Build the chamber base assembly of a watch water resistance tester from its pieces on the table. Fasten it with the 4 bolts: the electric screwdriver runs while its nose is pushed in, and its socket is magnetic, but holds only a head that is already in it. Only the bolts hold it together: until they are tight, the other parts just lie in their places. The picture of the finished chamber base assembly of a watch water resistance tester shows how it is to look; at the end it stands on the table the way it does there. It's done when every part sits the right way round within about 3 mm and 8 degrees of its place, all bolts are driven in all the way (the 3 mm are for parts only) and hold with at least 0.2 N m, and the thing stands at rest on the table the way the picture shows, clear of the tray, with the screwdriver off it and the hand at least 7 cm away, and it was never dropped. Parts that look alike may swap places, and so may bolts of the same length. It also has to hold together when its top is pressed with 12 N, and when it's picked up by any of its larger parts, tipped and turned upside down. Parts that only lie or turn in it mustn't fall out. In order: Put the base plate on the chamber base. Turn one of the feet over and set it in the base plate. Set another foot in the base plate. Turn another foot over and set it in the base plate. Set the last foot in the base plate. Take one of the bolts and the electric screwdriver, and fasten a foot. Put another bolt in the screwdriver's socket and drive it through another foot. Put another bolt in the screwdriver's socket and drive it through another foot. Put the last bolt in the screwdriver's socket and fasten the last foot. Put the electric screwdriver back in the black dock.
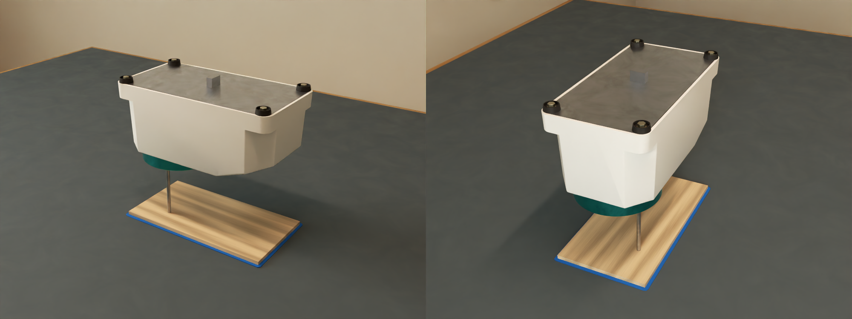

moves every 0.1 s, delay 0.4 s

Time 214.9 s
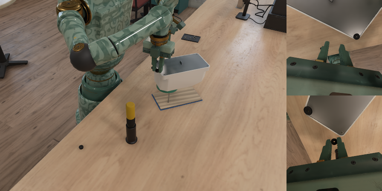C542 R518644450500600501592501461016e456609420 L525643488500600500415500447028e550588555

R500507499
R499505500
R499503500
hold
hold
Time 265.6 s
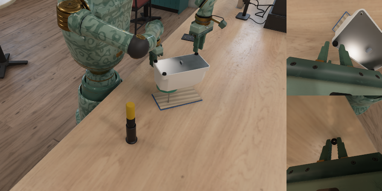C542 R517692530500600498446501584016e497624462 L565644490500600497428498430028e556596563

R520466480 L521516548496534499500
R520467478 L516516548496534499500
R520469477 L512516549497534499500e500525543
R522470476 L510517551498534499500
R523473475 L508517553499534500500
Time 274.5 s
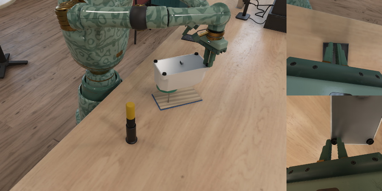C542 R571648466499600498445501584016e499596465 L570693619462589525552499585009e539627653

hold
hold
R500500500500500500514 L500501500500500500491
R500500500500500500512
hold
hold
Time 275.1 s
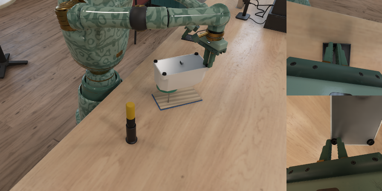C542 R571649466499600498446501584016e499597465 L570696619462589525552499585009e539630652

hold
hold
hold
hold
hold
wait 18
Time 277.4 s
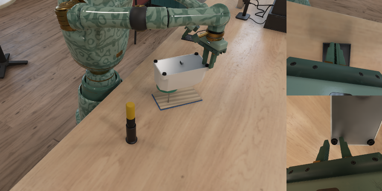C542 R571649465499600498446501584028e499597465 L570696619461589525552499585003e539630652

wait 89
R500494500
R500486500
R495483496
R487486490499500501528
R475490481498500503500
R464494475497499505500
R457497470497499506500
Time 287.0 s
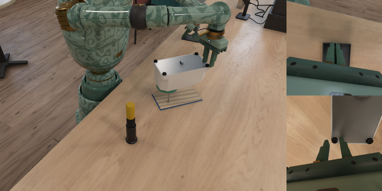C542 R571646465499600498446501584028e499595465 L570696619461589525552499585003e539630652

R455498467496499506500
R456500466496498506500
R456501466497498506500
R455503465497499506500
R454503466496499506500
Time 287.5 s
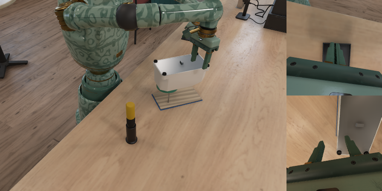C542 R557641455494600493445502583056e488588448 L570696619461589525552499585003e539630652

R455503467496499506500e467498478
R457503466496499506500
R457504465497499506500
R455505465497499506500
R457506468497499506500
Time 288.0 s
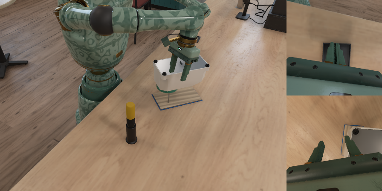C542 R535642438485598487442502582056e470584431 L570696619461589525552499585003e539630652

R461507473497499505500
R470508479497499504500
R480507485
R490505491
R496502497
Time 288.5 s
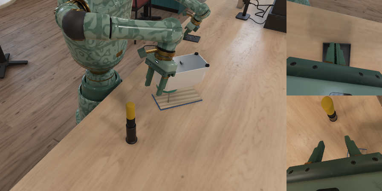C542 R509645418476595480440502580056e451584422 L570696619462589525552499585003e539630652

hold
hold
hold
hold
hold
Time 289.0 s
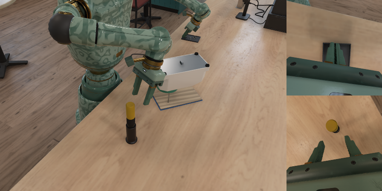C542 R500648411473593477439502579056e443585420 L570696619461589525552499585003e539630652

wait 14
R496506497
R489515492
R485521489
R486520488
R487518490500500501500
R487517493
R489515495
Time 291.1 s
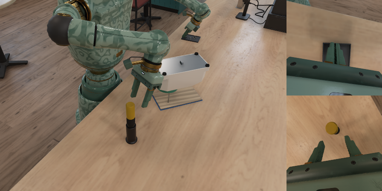C542 R498652409472593477439501579056e441587419 L570696619461589525552499585003e539630652

R491511496
R495506497
hold
hold
R500499501500500500460
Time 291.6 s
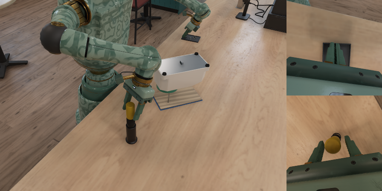C542 R491662404471593477439501579056e436592416 L570696619461589525552499585003e539630652

R500499500500500500460
R500500500500500500460
R499500501500500500490
R499500501500500500490
R499500501500500500490
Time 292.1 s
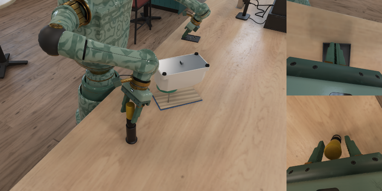C542 R489663403472593477439501579056e435593416 L570696619461589525552499585003e539630652

hold
hold
hold
hold
hold
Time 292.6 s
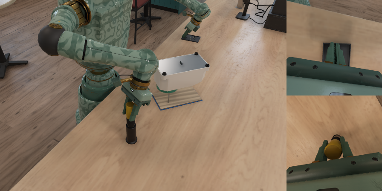C542 R489663403472593477439502579032e434593416 L570696619461589525552499585003e539630652

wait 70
R500495501 L500499500
R500487501 L500495500
R500475500 L500490500
R500466499 L499485498499501500500
R501461500 L498484492496503499500
R501460501 L497485482493507498500
R501461502 L496485474491511497500
R500463502 L495485467489513496500
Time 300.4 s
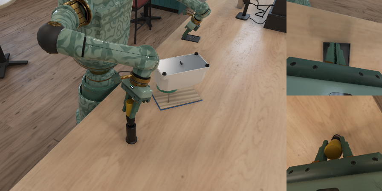C542 R489658403472593477439501579032e434590417 L570694619462589525552499585003e539628652

R504465506502499500500 L494485463487515496500
R510467514504497499500 L494485461487516495500
R519469522507496498500 L494485461488516494500
R526471529509494498500 L494485461489515494500
R529475534510493497500 L494484460489515494500
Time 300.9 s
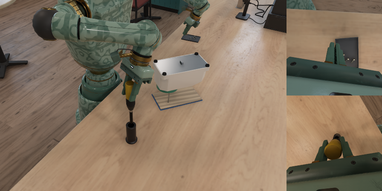C542 R490638404472593477439501579032e433581419 L568686608470593518565506576003e539626653

R529479536510492496500 L492484459490515494500
R528481536510492496500 L491484459491515493500
R528483537510493496500 L491483460491514493500
R528484540510493495500 L492482461492514493500
R528485542510492494500 L493481462493513493500
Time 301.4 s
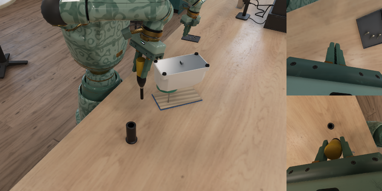C542 R501622416477597488432493573032e441572424 L565678586484599505585512551003e542630648

R528487541510492494500 L492481462493513493500
R528488540510492494500 L492482462494512493500e513509470
R529489540510492494500 L493481462495511493500
R529490540510493494500 L495479462495510494500
R529492542510493493500 L495478463495509494500
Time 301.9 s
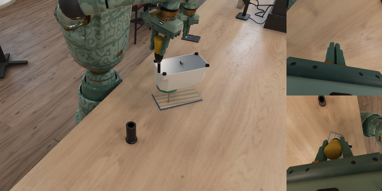C542 R516613437485599503421486560032e453570429 L561669565497600493597505525003e549635636

R527493544510493493500 L493478465496508494500
R526494545509493493500 L492477468497507495500
R526496545508493492500 L493475469498506497500
R525499544508493493500 L495475472498504498500
R522502541507495494500 L496479477
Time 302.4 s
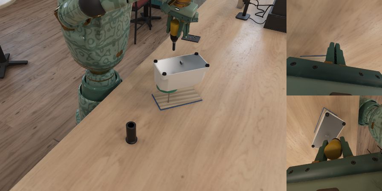C542 R532608460494598520412485546032e466571435 L558658544506598483600494505003e557635618

R516505534505497495500 L496484484499501499500
R509506524503498497500 L497488489
R504505513502499498500 L498492493
L499496497
hold
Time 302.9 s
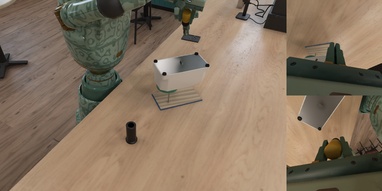C542 R546606483502594534406490532032e478575443 L556646528510597479599489496003e563627602

hold
hold
L499500500
hold
hold
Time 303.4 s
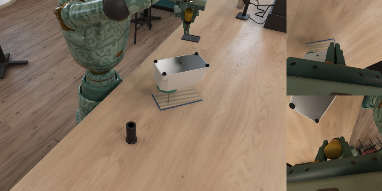C542 R548609490504593536405492530032e481578445 L555642525511597479599488495003e563623598

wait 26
R500501502
R501506506
R502509510
R502510511
R501509510
R501507509
R501505507
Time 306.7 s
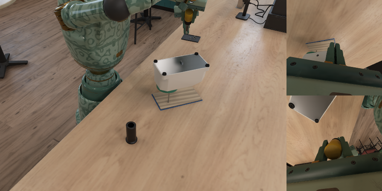C542 R549610491504593536405492530032e481578445 L555643525511597479599488495003e563624598

R500504505 L499498501
R499503504
R499504504 L499498500
R500505505
R500505505
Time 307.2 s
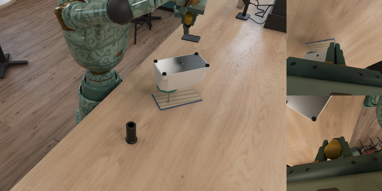C542 R550615496504593536405492530032e484581446 L555643525511597479599488495003e563624598

R499504506
R500505504
R500504503
hold
R499501502
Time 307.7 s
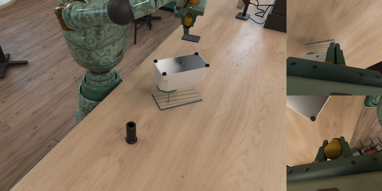C542 R550617497504593536405492530032e484582446 L555643525511597480599488495000e563623599

R498499500
R499498499
R499498500
hold
hold
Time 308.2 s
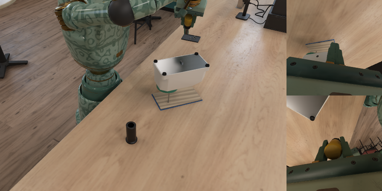C542 R550618498504593537405492530032e485583446 L555643525511597480599488495000e563623599

hold
hold
hold
R499500501
hold
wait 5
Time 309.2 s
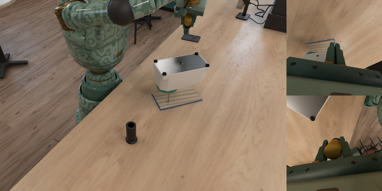C542 R550617497504593537405493530032e484582446 L555643525511597479599488495003e564623598

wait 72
L499499499500500500514
L499499499500500500507
L499499500
hold
R499496498 L500499504
R498493495 L500497511499499500500
R499490493499498498500 L503498519499494502500e500494523
R503490493496492495500 L507504525498484506500
R507492493492487492500 L511510531497474509500
